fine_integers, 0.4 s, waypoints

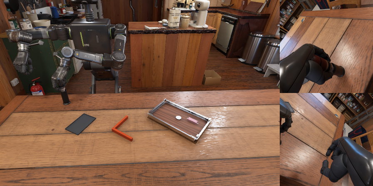R 426 -333 204, 0 0 -100, 100 0 0, 4, tips 18 33 106, 18 61 107, 7 44 74, -10 40 66, -21 39 60. L 460 -146 127, -9 -1 -100, -86 51 7, 26, tips 15 -26 124, 24 -65 125, 6 -69 125, -10 -43 56, -22 -42 51. Base. Camera 1376 307 658, -84 4 -54, 5 100 0
42594,-33336,20383,-22209,-22197,-59,445,1765,3280,10619,1830,6065,10743,657,4386,7393,-993,4045,6570,-2115,3922,5966,45988,-14584,12698,15190,-26557,-532,2607,1545,-2604,12392,2386,-6537,12535,632,-6885,12465,-993,-4321,5602,-2207,-4162,5082,0,0,0

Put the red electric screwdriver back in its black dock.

42596,-33325,20388,-22217,-22203,-56,452,1766,3264,10622,1827,6073,10740,655,4385,7402,-994,4043,6577,-2088,3931,5890,46031,-14577,12677,15189,-26567,-529,3123,1567,-2290,12342,2395,-6785,12576,631,-7108,12491,-987,-4321,5634,-2157,-4155,5133,5,8,1
